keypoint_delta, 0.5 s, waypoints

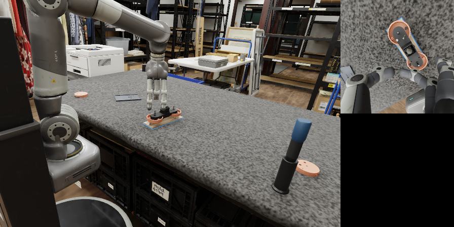R -48 315 920, -1 99 12, 10 12 -99, 9, tips 0 -18 158, 30 103 173, 0 15 160, -30 103 172. Base. Camera 427, 3 40 92, 100 -7 0

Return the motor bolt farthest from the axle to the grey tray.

R367514662505505455503497474t500503498i500500500m500495498r500500500
